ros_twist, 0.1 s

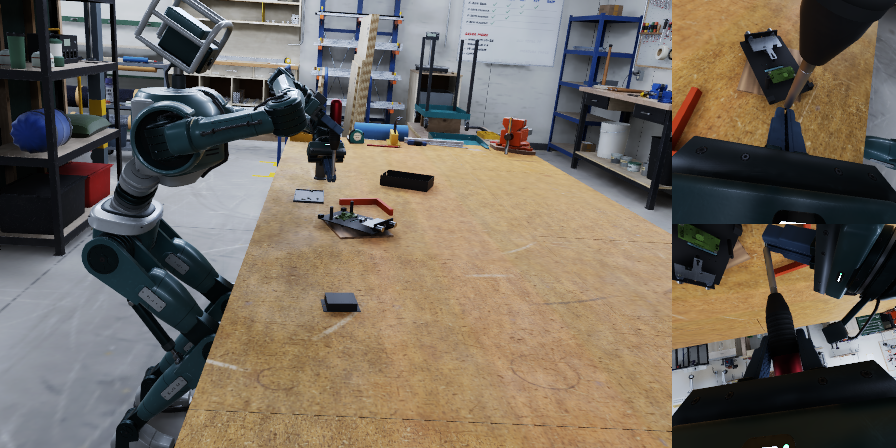R 475 33 253, 79 13 -60, -16 99 0, 34. L 467 46 105, 20 -75 -64, -97 -25 0, 2. Base. Camera 413 -1718 511, 4 95 -30, 100 -2 6

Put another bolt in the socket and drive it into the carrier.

right_twist: {linear: {x: 0.000, y: 0.000, z: -0.010}, angular: {x: 0.00, y: 0.00, z: 0.00}}
right_gripper: {position: 0.000}
left_twist: {linear: {x: 0.000, y: 0.000, z: 0.000}, angular: {x: 0.00, y: 0.00, z: 0.00}}
left_gripper: {position: 0.000}
cmd_vel: {linear: {x: 0.000, y: 0.000}, angular: {z: 0.00}}
